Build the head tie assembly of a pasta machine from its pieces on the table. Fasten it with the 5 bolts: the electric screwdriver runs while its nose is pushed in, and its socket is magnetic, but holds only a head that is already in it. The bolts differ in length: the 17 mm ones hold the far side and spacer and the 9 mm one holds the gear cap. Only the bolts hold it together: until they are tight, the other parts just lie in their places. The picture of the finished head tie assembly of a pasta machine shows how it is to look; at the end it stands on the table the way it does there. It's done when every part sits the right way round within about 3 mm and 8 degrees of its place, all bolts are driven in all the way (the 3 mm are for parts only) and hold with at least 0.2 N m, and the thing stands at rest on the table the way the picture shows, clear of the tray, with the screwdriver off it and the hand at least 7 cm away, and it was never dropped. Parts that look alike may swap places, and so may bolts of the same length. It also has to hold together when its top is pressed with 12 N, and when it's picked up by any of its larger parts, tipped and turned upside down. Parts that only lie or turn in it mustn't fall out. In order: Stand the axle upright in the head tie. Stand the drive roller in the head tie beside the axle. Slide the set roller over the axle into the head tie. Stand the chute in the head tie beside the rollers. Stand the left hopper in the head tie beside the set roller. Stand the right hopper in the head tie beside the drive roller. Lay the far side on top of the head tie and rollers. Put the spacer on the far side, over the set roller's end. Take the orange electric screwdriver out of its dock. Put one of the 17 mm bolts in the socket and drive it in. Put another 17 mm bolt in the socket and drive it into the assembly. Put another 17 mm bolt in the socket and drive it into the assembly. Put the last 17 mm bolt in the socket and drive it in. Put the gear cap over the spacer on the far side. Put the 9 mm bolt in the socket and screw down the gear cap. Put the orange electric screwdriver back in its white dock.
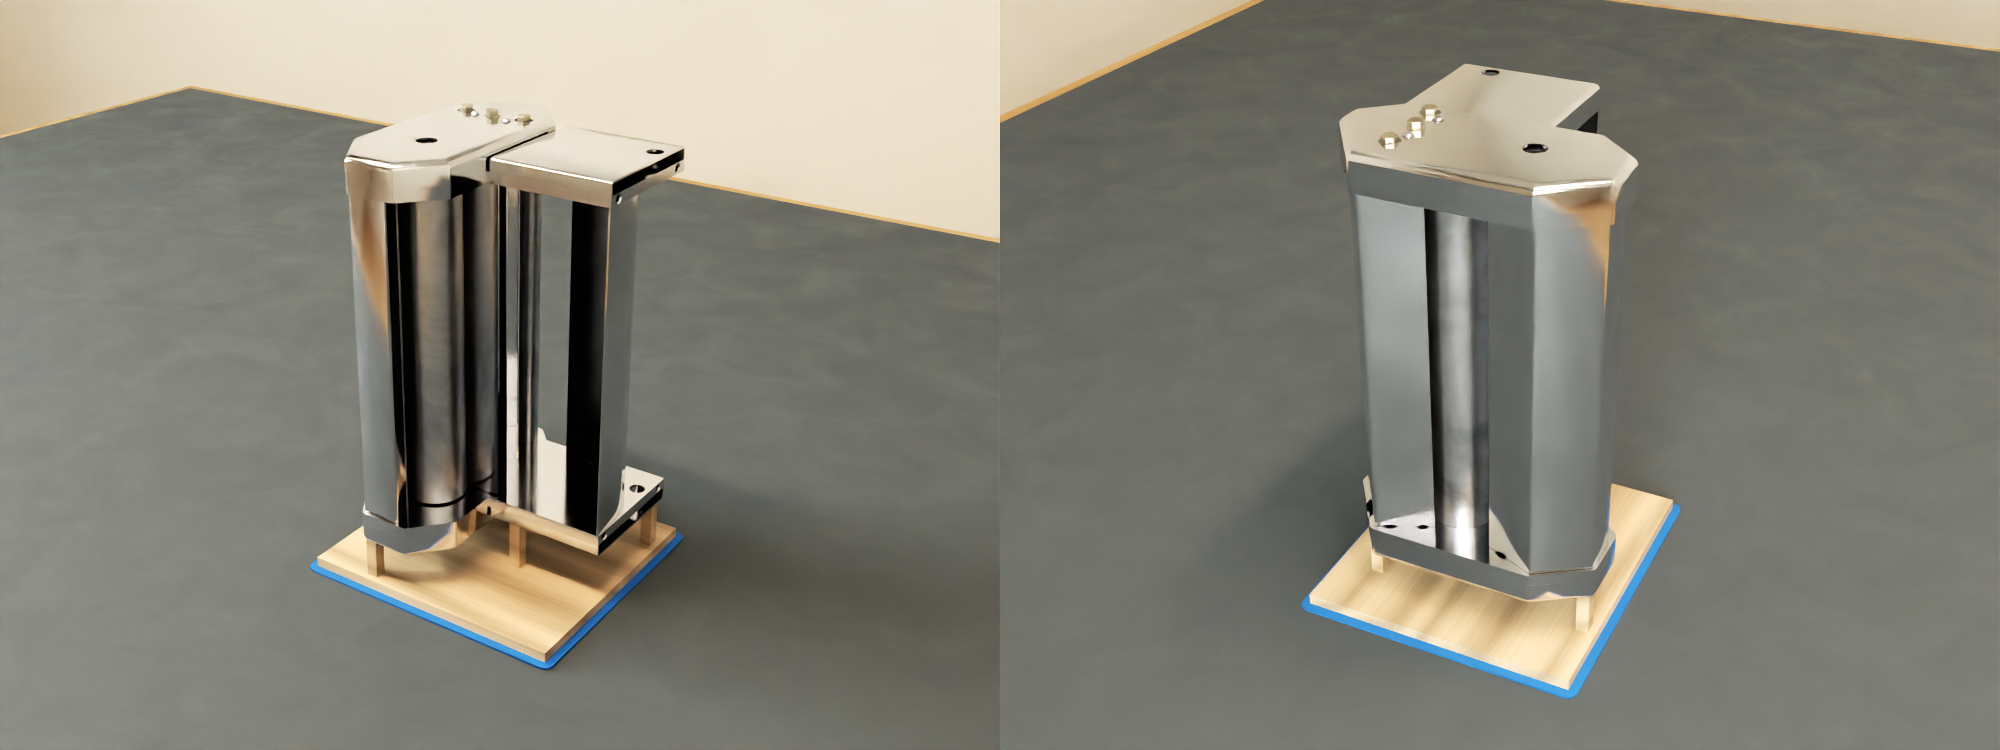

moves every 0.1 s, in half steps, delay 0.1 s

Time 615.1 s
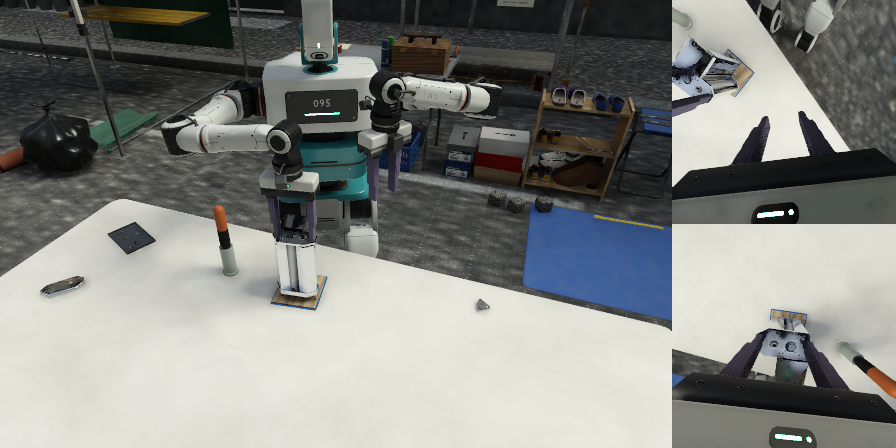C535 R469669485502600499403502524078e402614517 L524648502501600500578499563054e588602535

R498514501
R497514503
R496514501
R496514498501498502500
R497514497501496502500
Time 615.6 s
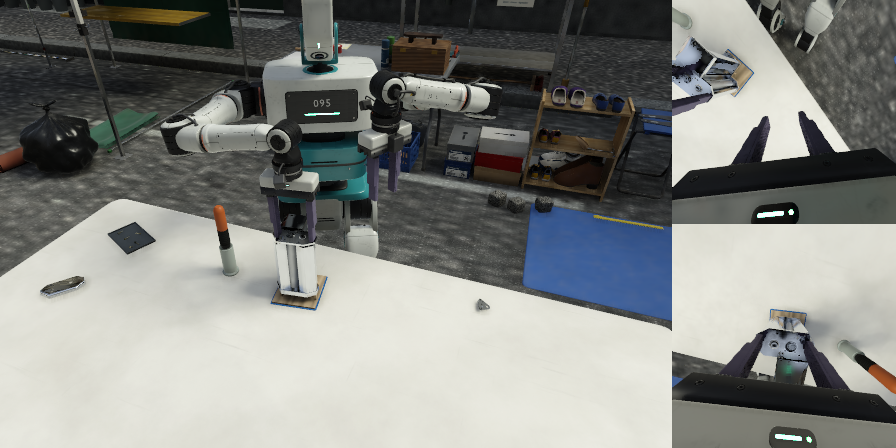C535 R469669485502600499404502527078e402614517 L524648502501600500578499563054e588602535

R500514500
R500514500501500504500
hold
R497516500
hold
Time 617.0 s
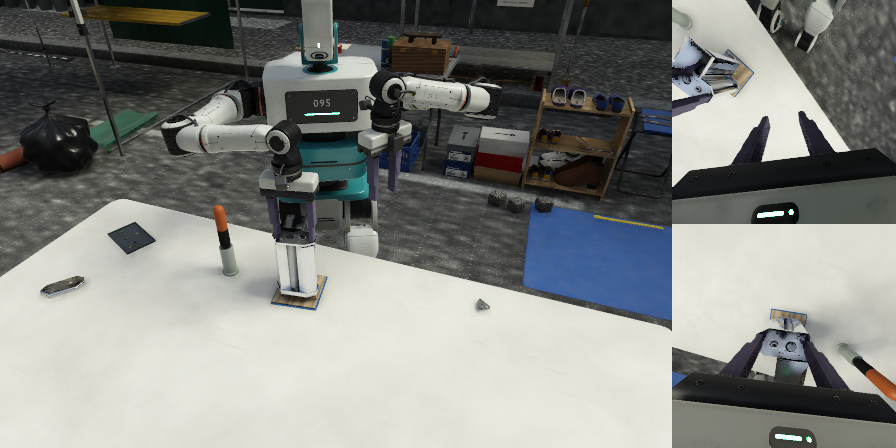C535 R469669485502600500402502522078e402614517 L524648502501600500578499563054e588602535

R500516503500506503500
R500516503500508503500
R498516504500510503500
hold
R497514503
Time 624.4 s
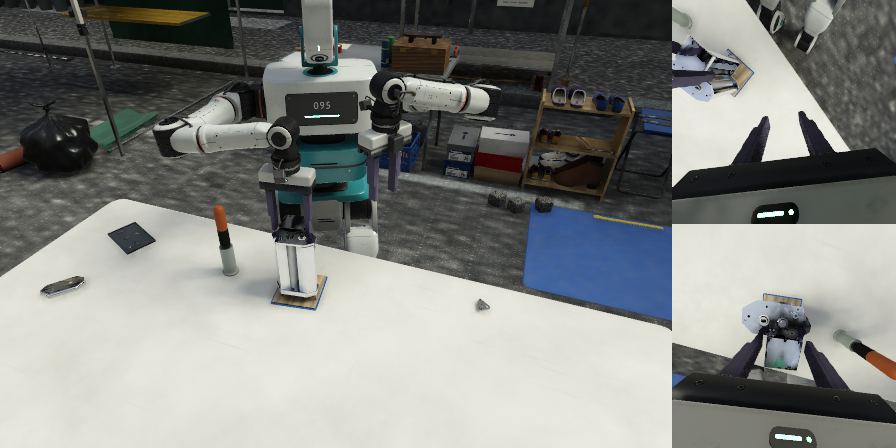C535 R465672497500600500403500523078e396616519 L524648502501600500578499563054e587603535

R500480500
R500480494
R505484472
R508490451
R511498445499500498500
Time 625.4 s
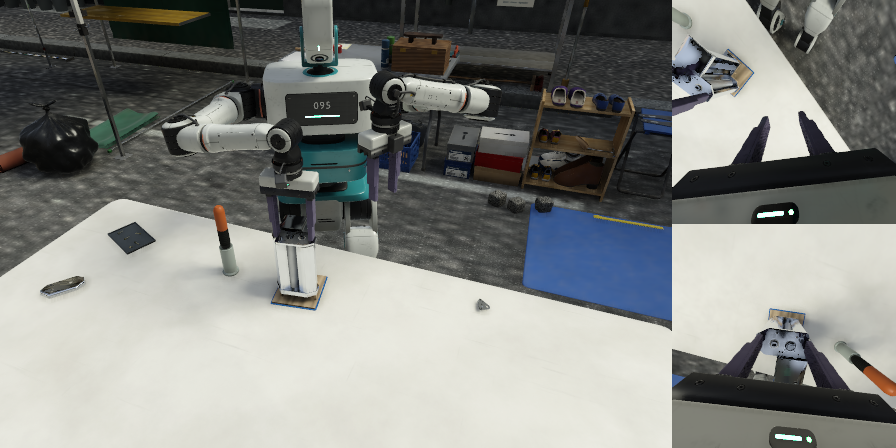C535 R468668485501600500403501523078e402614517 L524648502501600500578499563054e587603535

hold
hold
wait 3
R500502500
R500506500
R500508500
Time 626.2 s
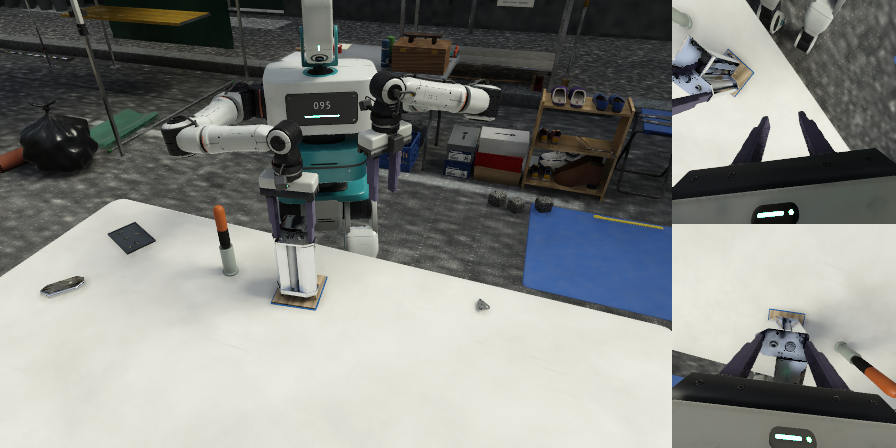C535 R468669485501600499403501523078e402615517 L524648502501600500578499563054e587603535

R500508500
R500510500
hold
hold
hold
R500508500
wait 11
R500510500
hold
hold
R500508500
hold
hold
R500510500
hold
hold
R500508500
hold
hold
hold
hold
hold
hold
Re502518499
R500510500
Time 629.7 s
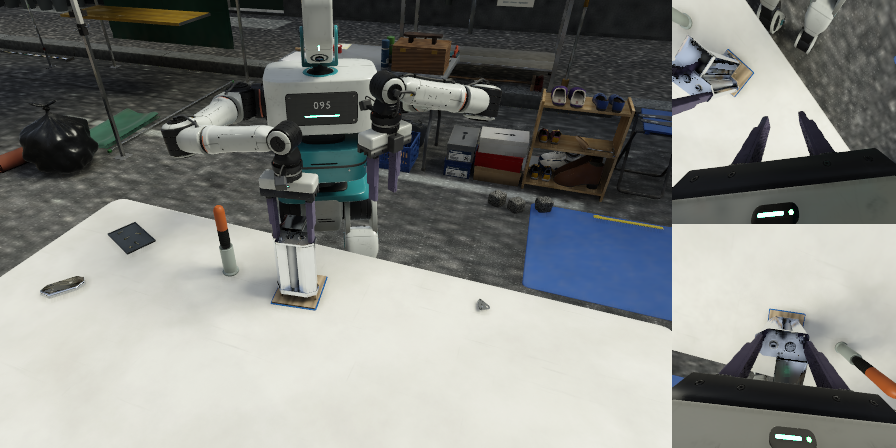C535 R468669485501600499403501523078e402615517 L524648502501600500578499563054e587603535

R500510500500496500500
R499508498
R500508500
R500510500
R501510502
R501510502501504502500
R500510503501506502500
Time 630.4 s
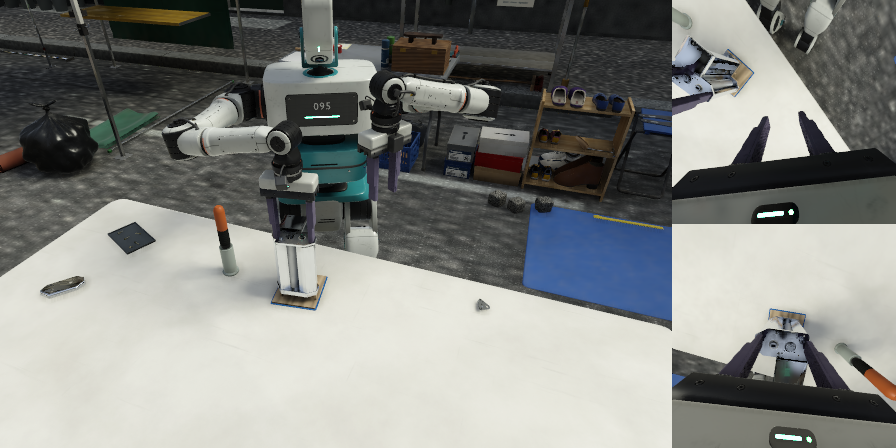C535 R468669485501600499402501522078e402617517 L524648502501600500578499563054e587603535

R500508503500506500500
hold
R498510501
R498510501500498500500
R498510501501496502500
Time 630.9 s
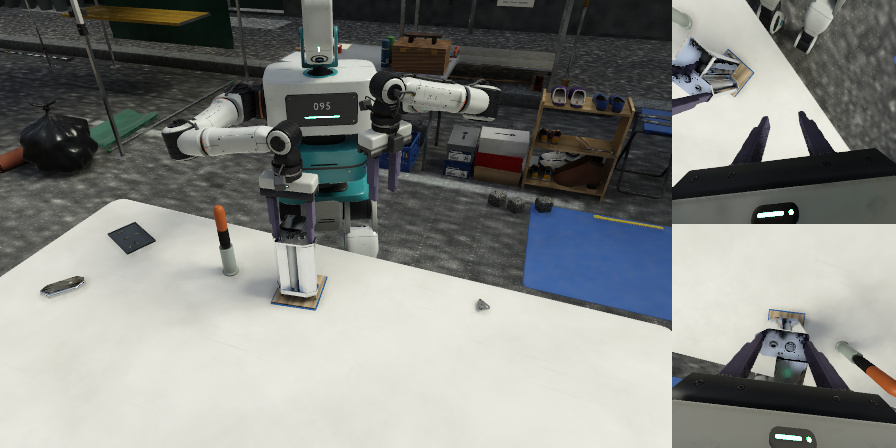C535 R468669485501600499403501525078e402617517 L524648502501600500578499563054e587603535

hold
R500508500
hold
R500510500500498500500
hold
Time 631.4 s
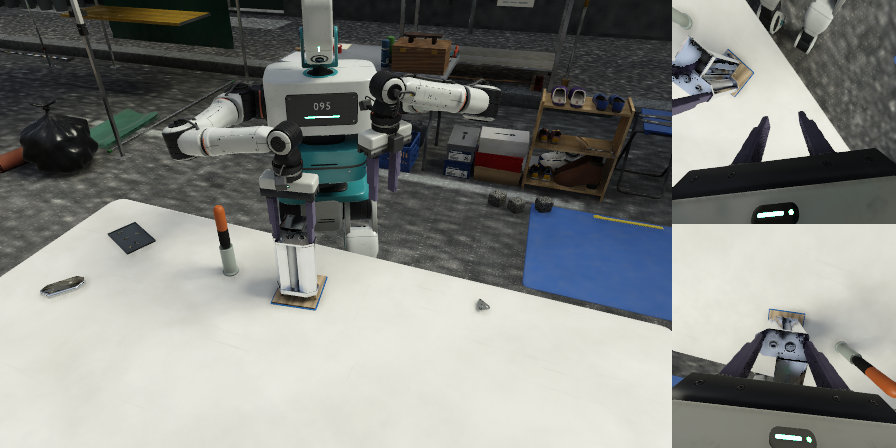C535 R468669485501600499403501524078e402617517 L524648502501600500578499563054e587603535

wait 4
R500510500500498500500
R499510498500494500500
R499510498500494500500
R500510497
R502510499501502502500
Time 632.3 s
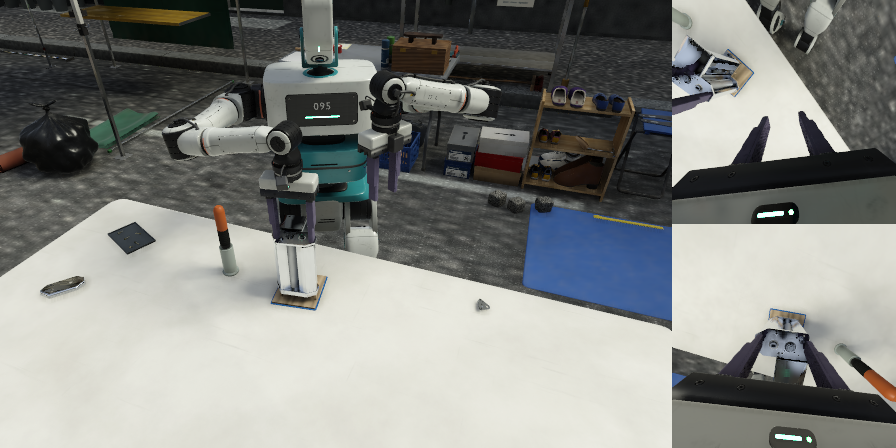C535 R468669485501600499402501520078e402617517 L524648502501600500578499563054e587603535

R501510502500506500500
R503510503500508500500
R501510504500508500500
R498510504500506500500
R497508503
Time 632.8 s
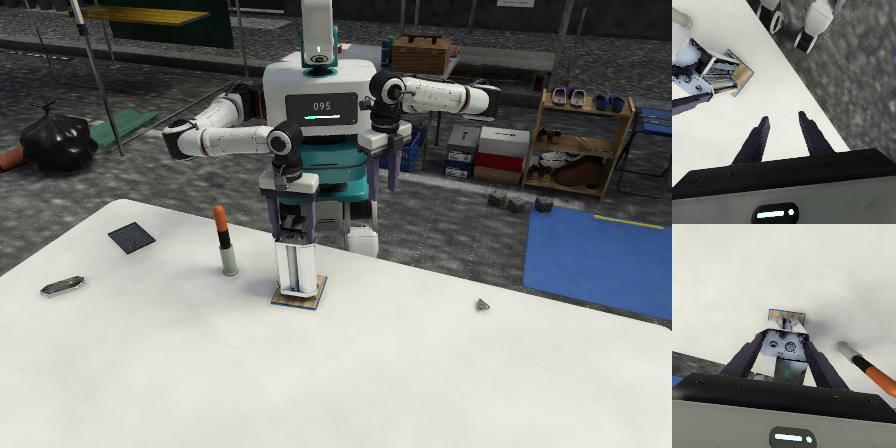C535 R468669485501600499403501525078e402617517 L524648502501600500578499563054e587603535

R497508503501500502500
R497508500501496502500
R497508500501494502500
R498508501
R500510500
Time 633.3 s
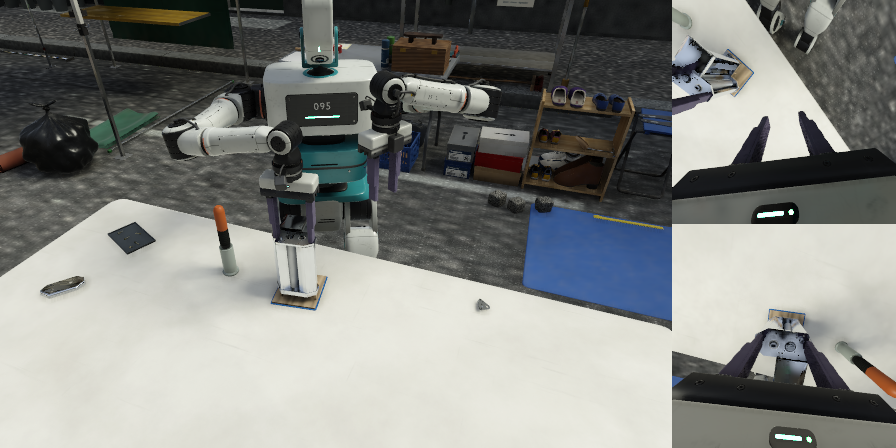C535 R468669485501600499403501524078e402617517 L524648502501600500578499563054e587603535

hold
hold
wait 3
Re500514500
Le500496500
R500508500
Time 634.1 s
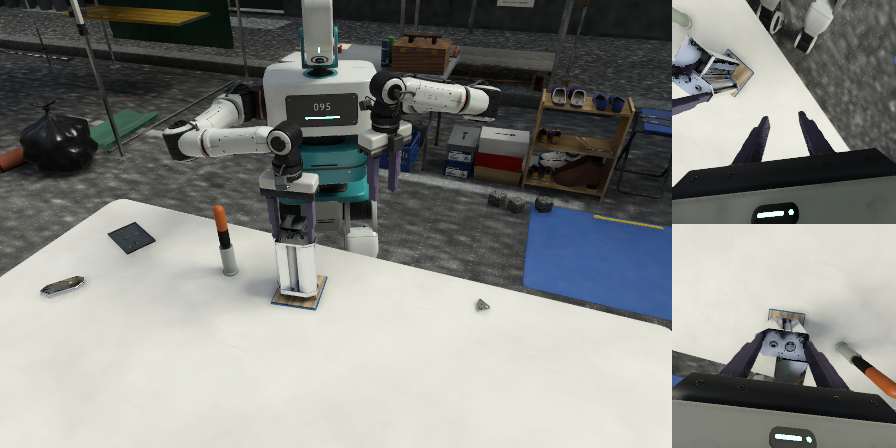C535 R468669485501600499403501524078e402618517 L524648502501600500578499563054e587604535

R500502500
R500496500
R498490501e497484503
R498486504
R496488522
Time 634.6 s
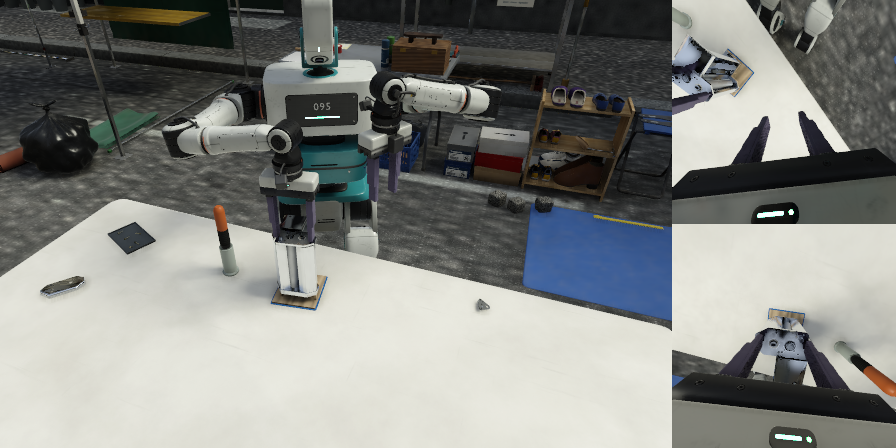C535 R468668485500600499403500523078e402616517 L524649502501600500578499563054e587603535

R493494543
R491500553
R491504550
R493510532
R498516513
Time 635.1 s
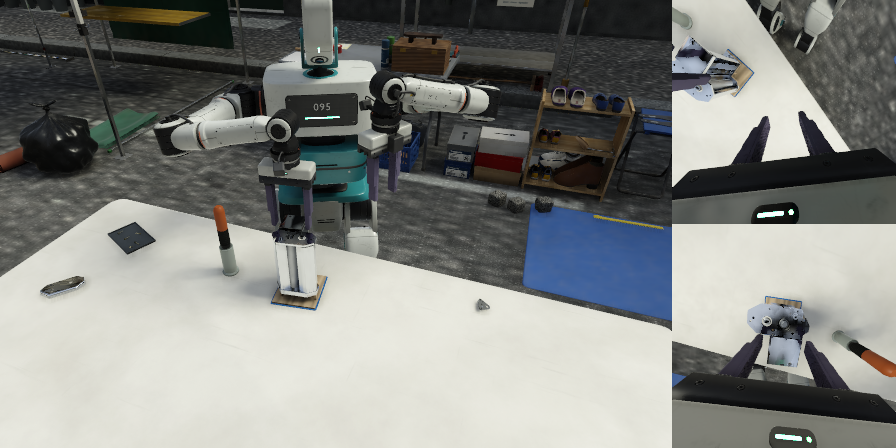C535 R466667497500600499403501523078e397615519 L524648502501600500578499563054e587604535

R498518501503500500500
R499516498
R499512498e497498500
R500506500
hold
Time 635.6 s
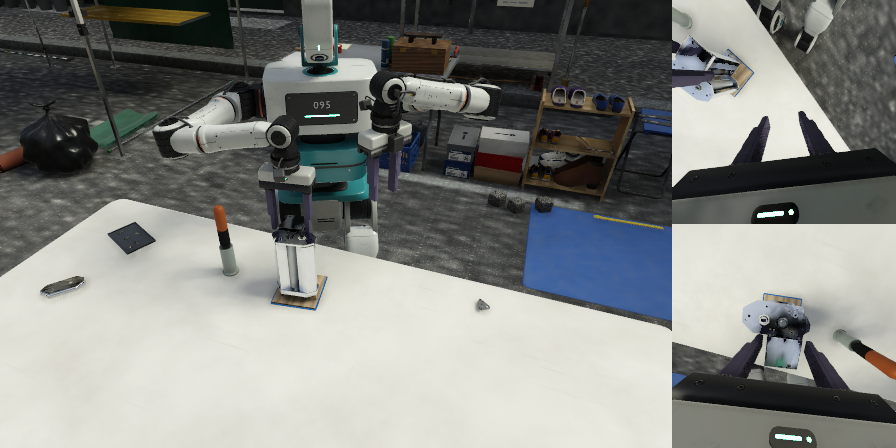C535 R465671497500600500403500523078e396617519 L524648501501600500578499563054e587603535

R500504500
R500500497500500500460
R500498500500500500460
R501498502500500500460
R500500500
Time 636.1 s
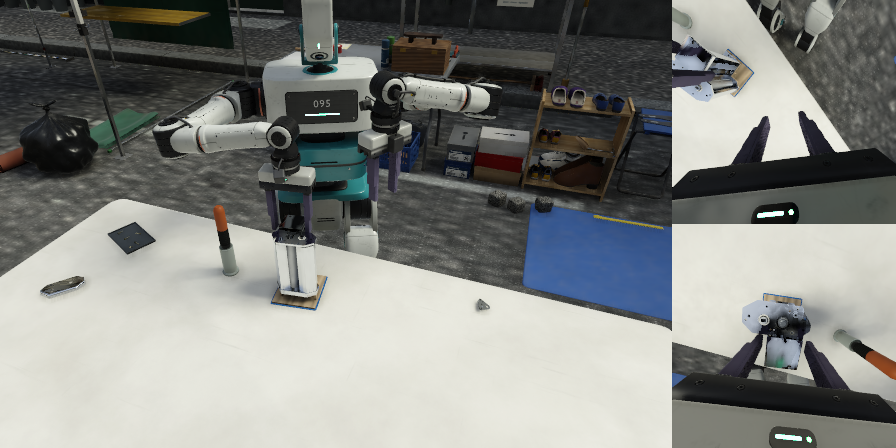C535 R465671497500600500403500523078e396616519 L524648502501600500578499563054e588602535

hold
R500500500500500500460
R500500500500500500490
R500500500500500500490
R500500500500500500490
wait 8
R499502498496500498500
R497504497490500495500
R497508497489500494500
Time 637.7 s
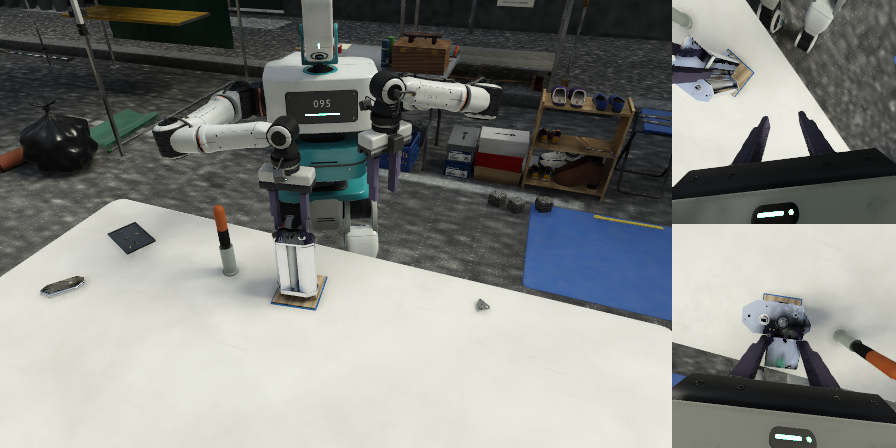C535 R465671497500600499403501523062e395616519 L524648502501600500578499563054e588602535

hold
R499506496502500499500
R500506497507500502500
R500506497507500505500
hold
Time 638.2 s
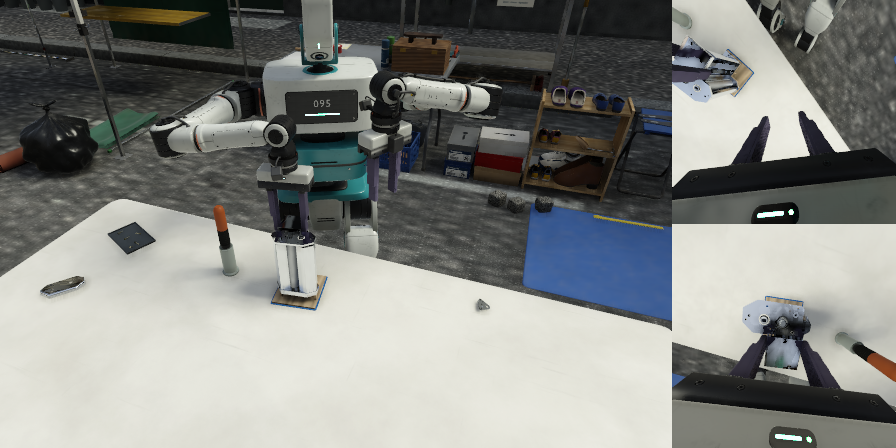C535 R465671497503600497403503523062e394617520 L524648502501600500578499563054e588602535

hold
hold
R497506500504500502500
hold
R498508501
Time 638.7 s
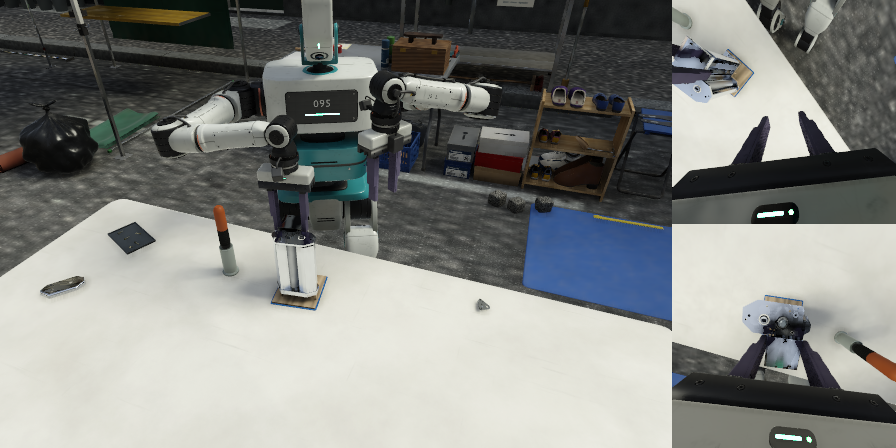C535 R465671497502600499403502523062e395616520 L524648502501600500578499563054e588602535

Re506514498
hold
hold
hold
hold
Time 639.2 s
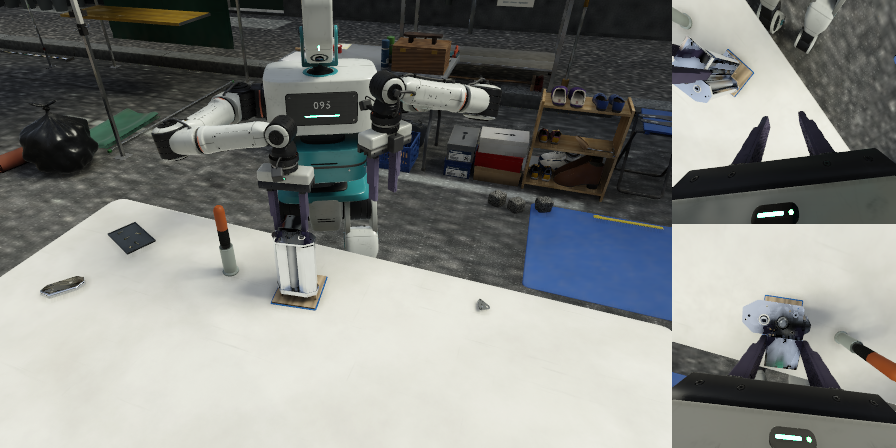C535 R465671497502600499403502523062e395618520 L524648502501600500578499563054e587603535

hold
R497510500503500503516
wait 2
R498508501
hold
R500492500
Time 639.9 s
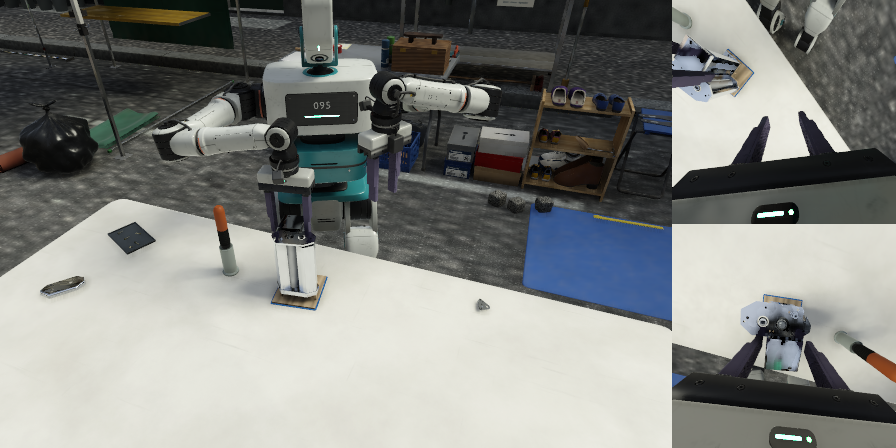C535 R465672497501600499403501523078e395618519 L524648502501600500578499563054e587603535

R497484500
R497480500
R500480497
R506484482
R508490461
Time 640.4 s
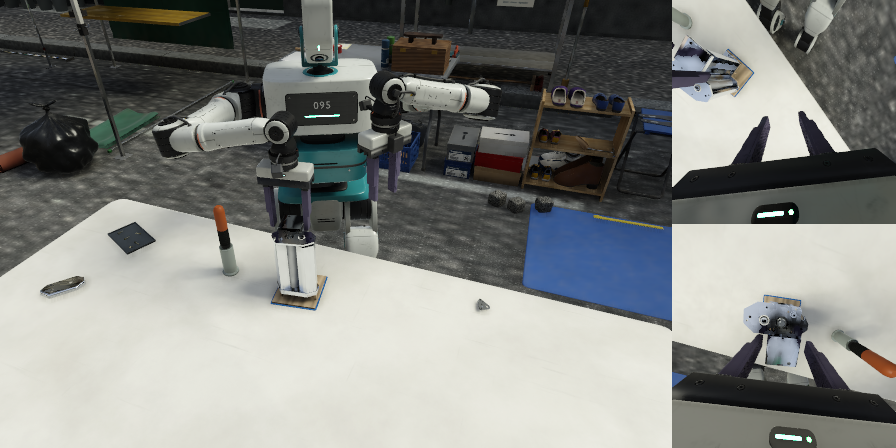C535 R465668496501600500403501523078e396616519 L524648502501600500578499563054e587603535

R512496447
R514502449499500498500
R509508468
R502512490
R500510500
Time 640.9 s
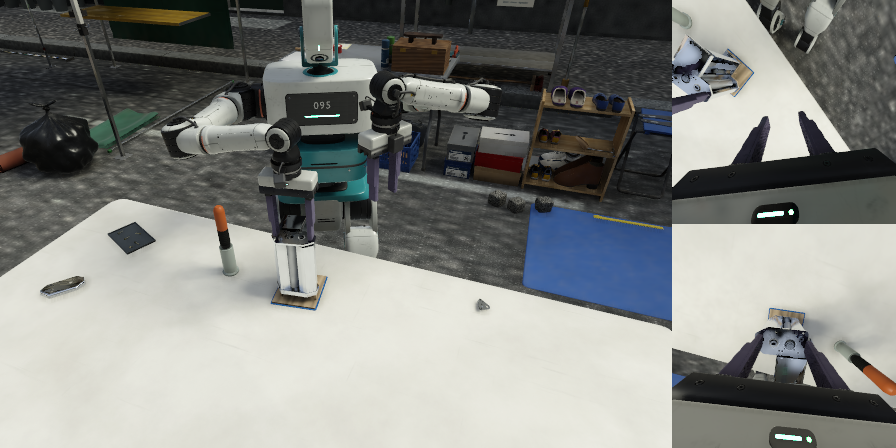C535 R468668485501600500403501523078e402616517 L524648502501600500578499563054e587603535

R500508500
hold
hold
hold
hold
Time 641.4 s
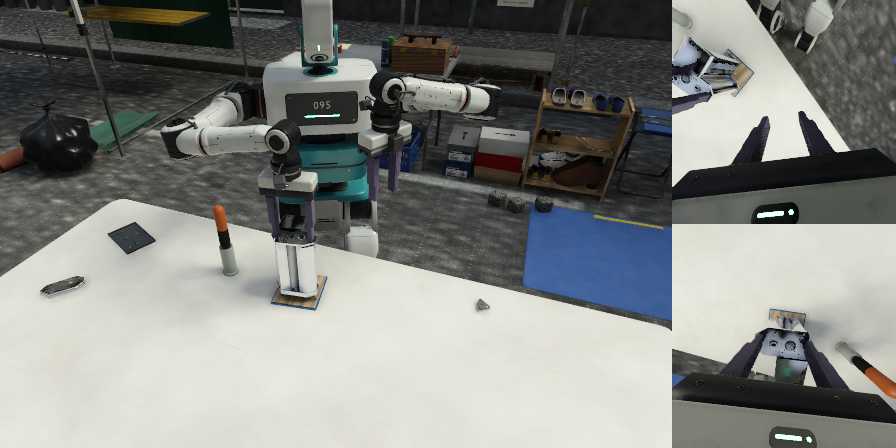C535 R468669485502600499403502523078e401616517 L524648502501600500578499563054e587603535

hold
R498506501
R498508501
R500510500
R500512500
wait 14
R497514500
hold
hold
hold
hold
hold
R498512501
hold
R498514501
hold
hold
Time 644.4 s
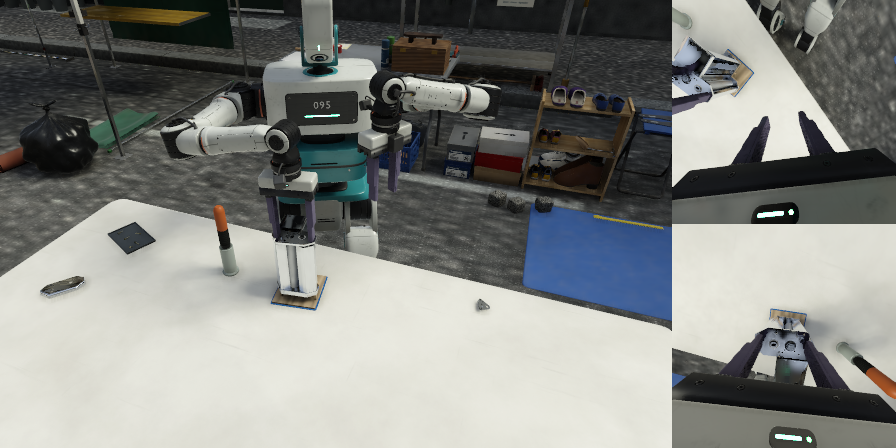C535 R468669485503600499403503523078e401616517 L524648502501600500578499563054e587603535

R497512500
hold
R497514500
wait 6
R497514500501498504500
R497514500501496504500
hold
R500514500
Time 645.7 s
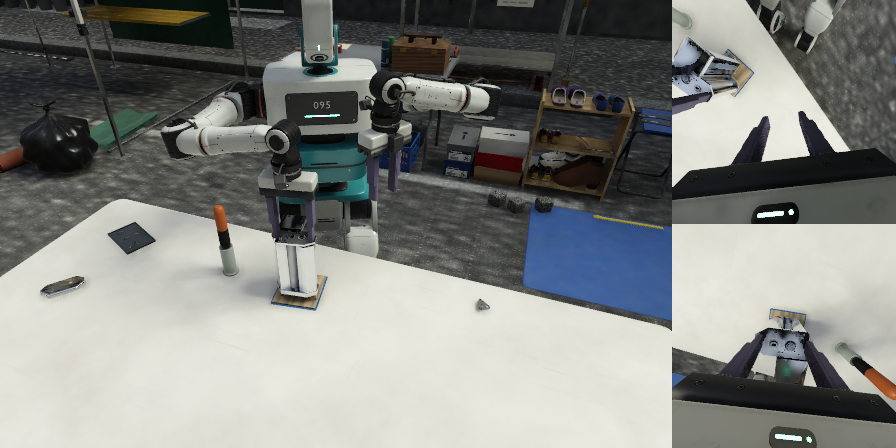C535 R468669485502600499402502522078e402616517 L524648502501600500578499563054e587603535

R500514500500502503500
R498514501500504503500
R497514503501506502500
R497514503501506502500
hold
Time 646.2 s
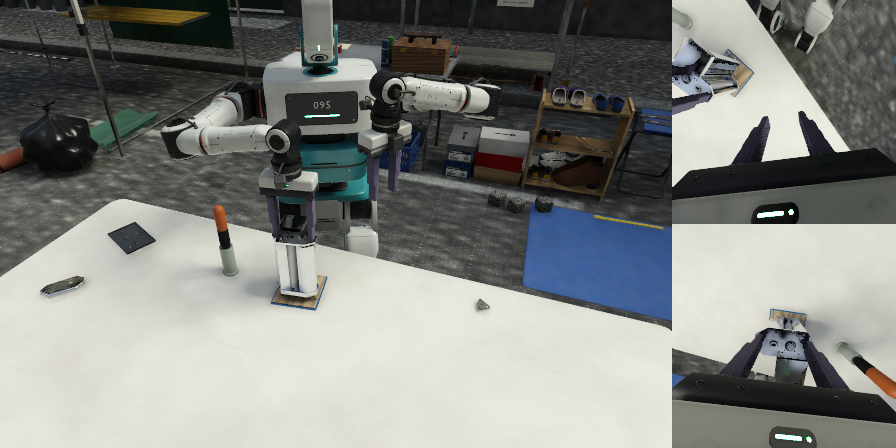C535 R468669485502600499403503524078e401616517 L524648502501600500578499563054e587603535

R496514501
hold
R496514498501496504500
hold
R500516500
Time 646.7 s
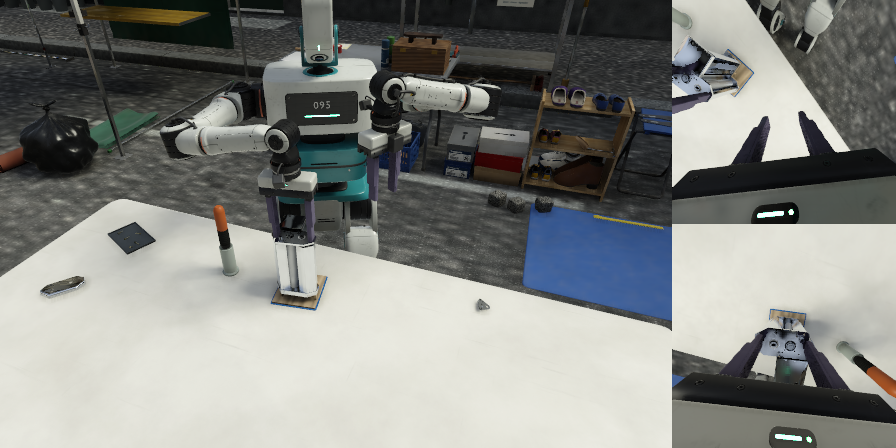C535 R468669485502600498403503524078e401616517 L524648502501600500578499563054e587603535

hold
hold
R497514500
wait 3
Re504520499
hold
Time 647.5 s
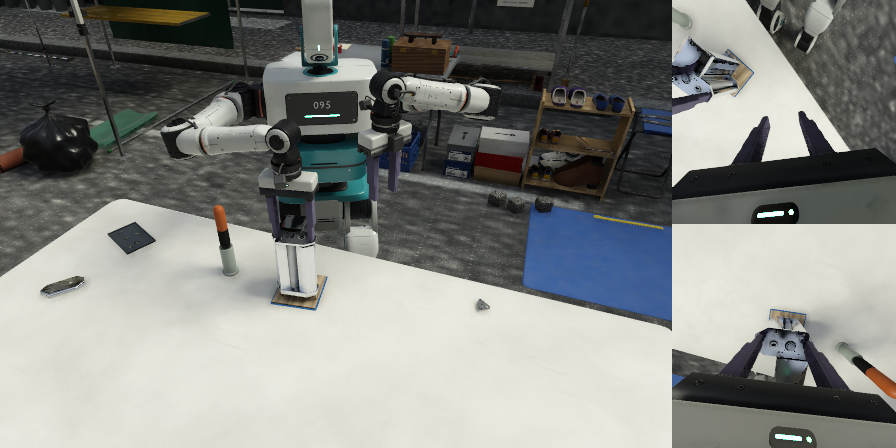C535 R468669485502600499403502523078e401616517 L524648502501600500578499563054e587603535

R497514500501496502500
R497514497501492502500
R499514498
R503514500501500504500
R501514502501504504500
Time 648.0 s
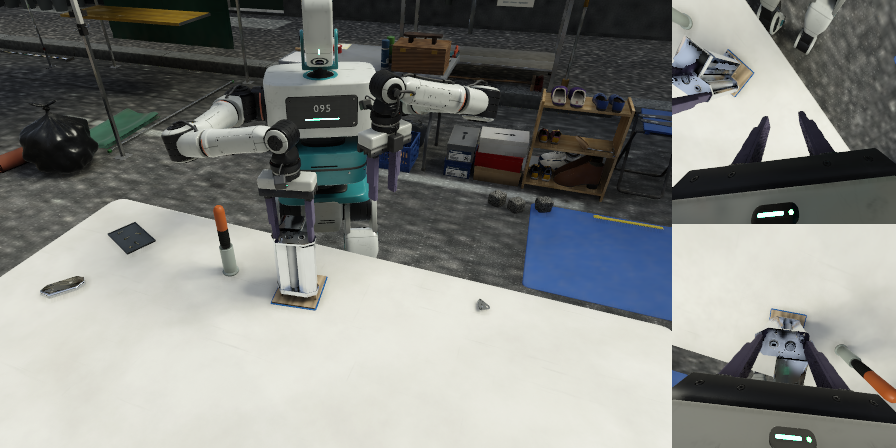C535 R468669485503600499402503520078e402619517 L524648502501600500578499563054e587604535

R500514503500508503500
R498516504500510503500
R497514503501508502500
R494514502503506503500
R494514502501502504500
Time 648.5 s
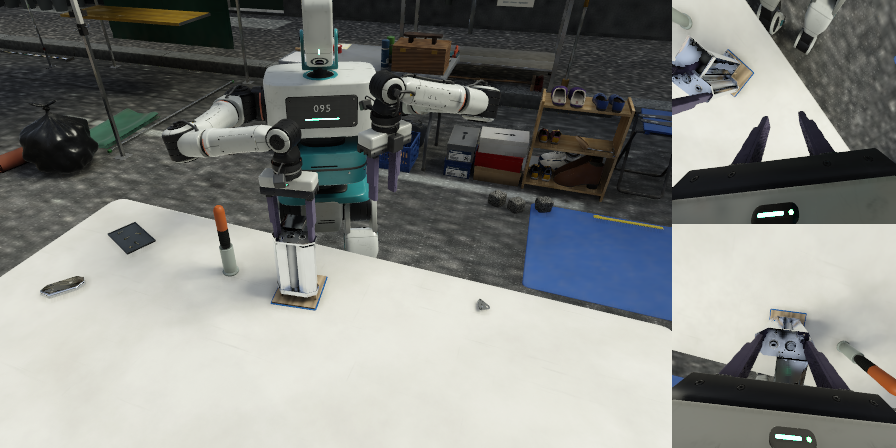C535 R468669486502600499403503526078e402618517 L524648502501600500578499563054e587604535

R494514500500496503500
R496514498501492502500
R499514498
R502514499
hold
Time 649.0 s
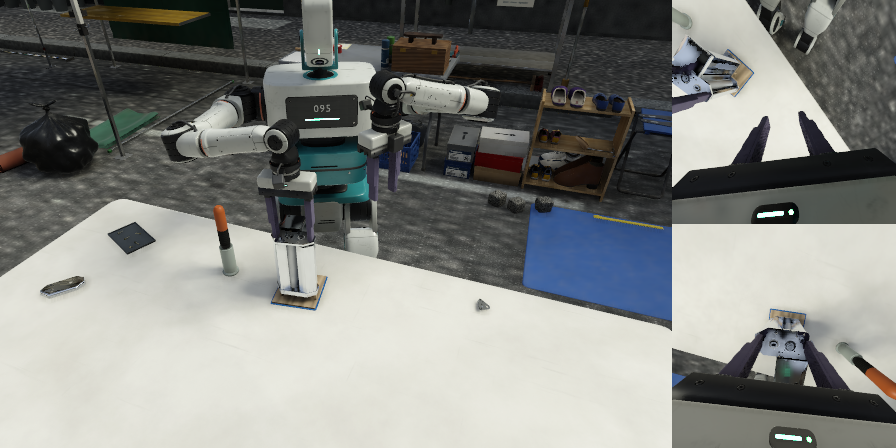C535 R468669485503600499403503523078e401619517 L524648502501600500578499563054e587604535

hold
R498514501
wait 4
R498512501501500504500
R498506501
R500498500501502504500e507486499
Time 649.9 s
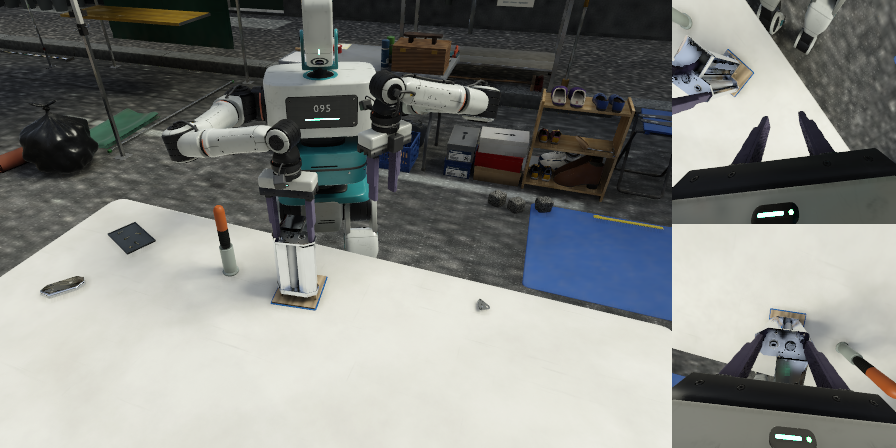C535 R468669485502600499403502523078e402618517 L524648502501600500578499563054e587604535

R500490500
R496488511500500503500e497480503
R492494533
R488500547
R488504553
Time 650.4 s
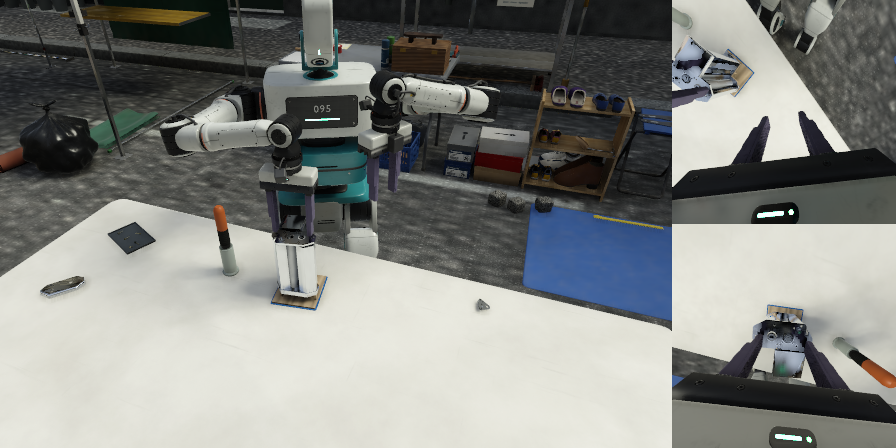C535 R467667490500600499403500524078e401615518 L524648502501600500578499563054e587604535

R490508543
R493514519
R497516503503500500500
R500516500
R501512502
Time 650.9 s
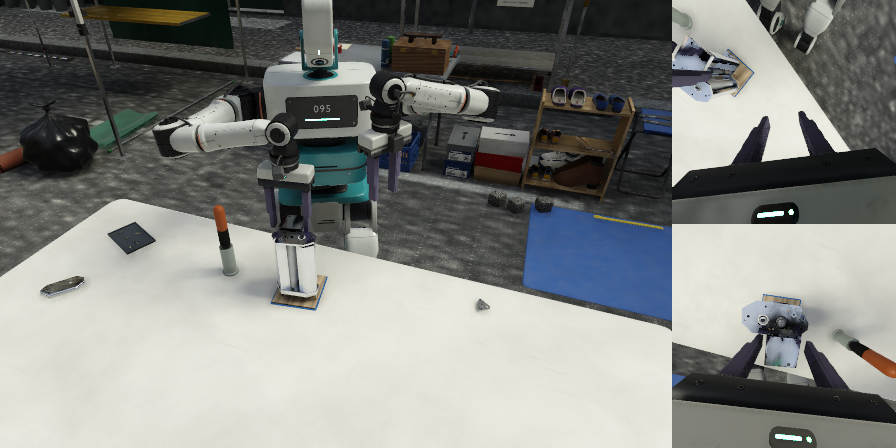C535 R465670497500600500403500524078e396616519 L524648502501600500578499563054e587604535

R500508503
R498506501
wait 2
R500500500500500500460
R500500500500500500460
R500500500500500500460
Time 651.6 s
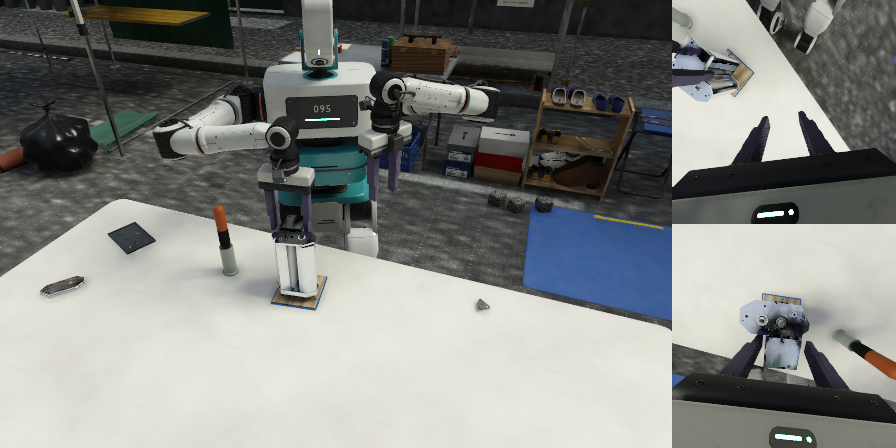C535 R465672497500600500403500524078e396618519 L524648502501600500578499563054e587604535

hold
R500500500500500500460
R500500500500500500490
R500500500500500500490
R500500500500500500490
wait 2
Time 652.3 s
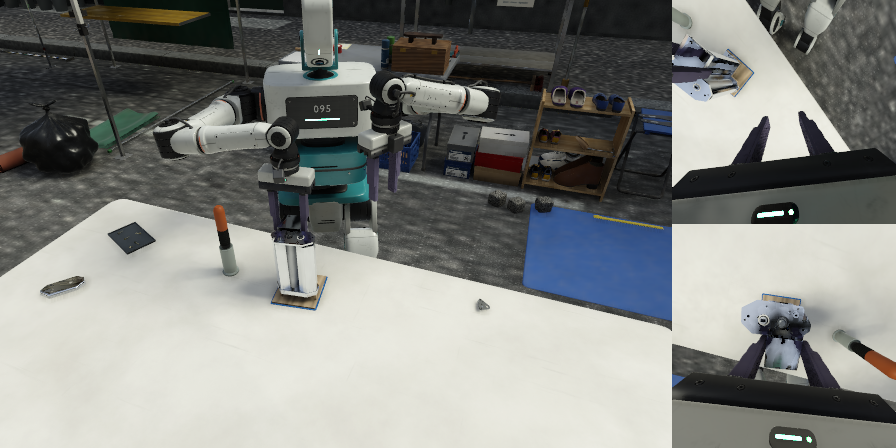C535 R465672497500600500403500524062e396618519 L524648502501600500578499563054e587604535

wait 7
R500500500499500498500
R500504500492500494500
R500508500489498491500
R500508500495498494500
R499510498
R499512498508500503500
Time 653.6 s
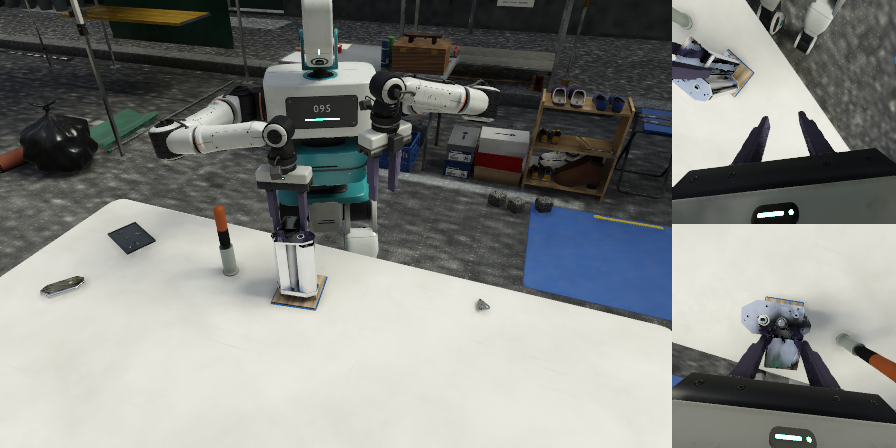C535 R465672498504600494403505523062e392618521 L524648502501600500578499563054e587604535

R499510498511500506500
R499508498510500505500
R499508498
hold
hold
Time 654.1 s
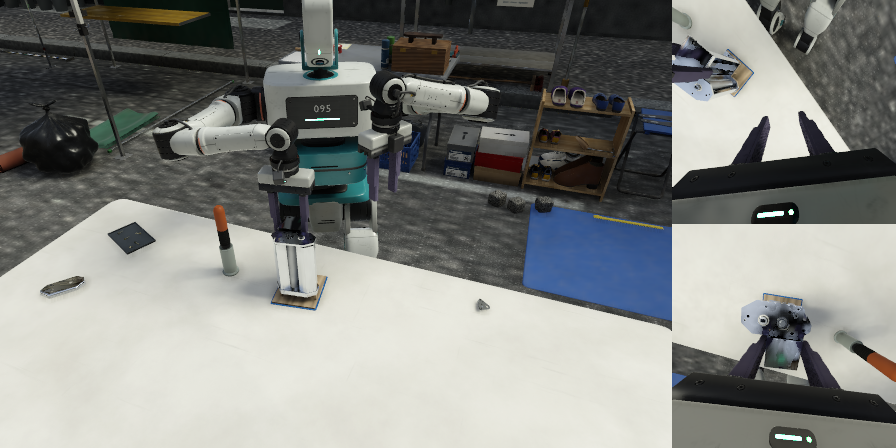C535 R465673497501600500403501523062e395618520 L524648502501600500578499563054e587604535

hold
hold
Re502514499
hold
hold
hold
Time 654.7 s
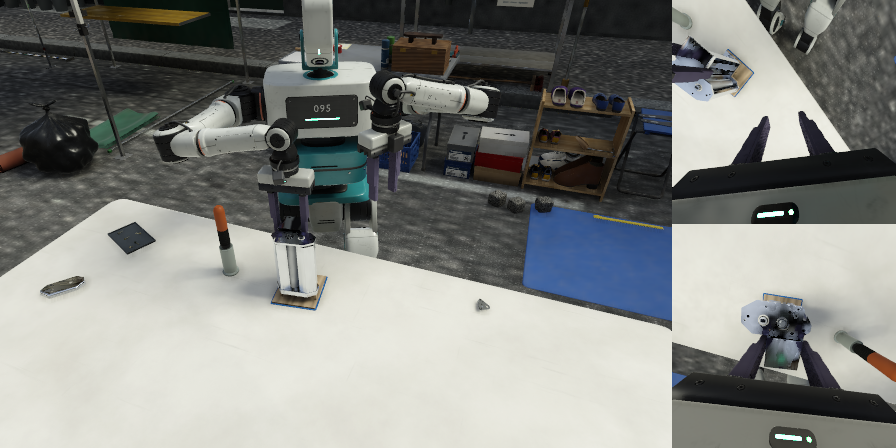C535 R465673497501600500403501523062e395620519 L524648502501600500578499563054e587604535

hold
hold
hold
R499508498501500502516
hold
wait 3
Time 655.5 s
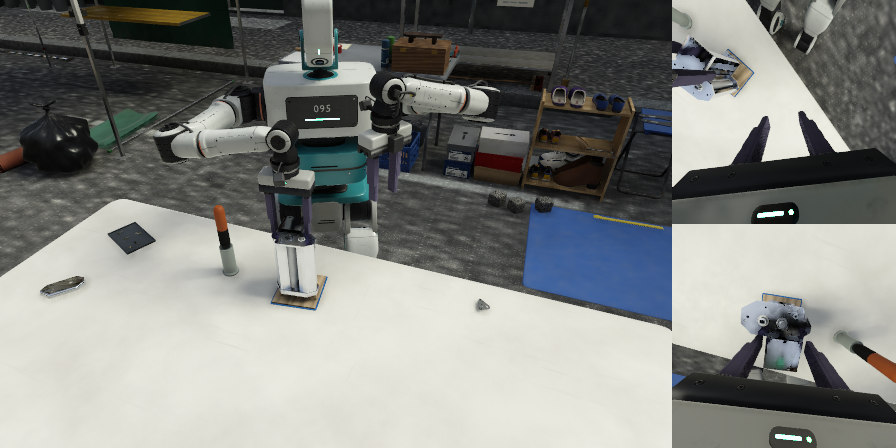C535 R465674497500600500403500523078e396620519 L524648502501600500578499563054e587604535

hold
R500496500
R500488500
R500482500
R501480502e498480501
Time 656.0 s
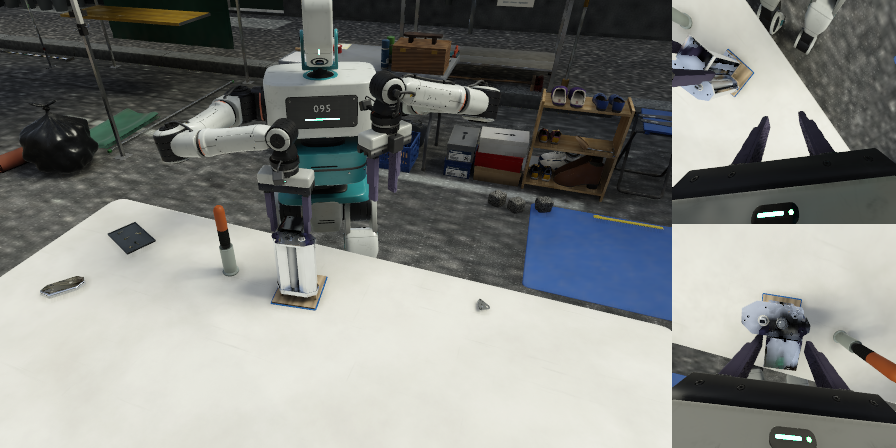C535 R465672497500600500403500523078e396620519 L524648502501600500578499563054e587604535

R504482489e503470500
R510482465
R512486450499500498500
R514492446
R510498460
